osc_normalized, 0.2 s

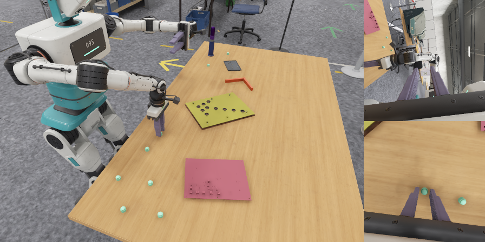R 440 -4 23, 0 1 -100, 0 -100 -1, 30. L 431 200 360, 0 -100 -1, 0 -1 100, 32. Base. Camera 824 -743 783, -27 72 -64, 94 35 0

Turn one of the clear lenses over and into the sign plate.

[0.001, 0.001, -0.015, 0.000, 0.000, 0.000, 0.54, 0.000, 0.000, 0.000, 0.000, 0.000, 0.000, 0.50, 0.000, 0.000, 0.000]
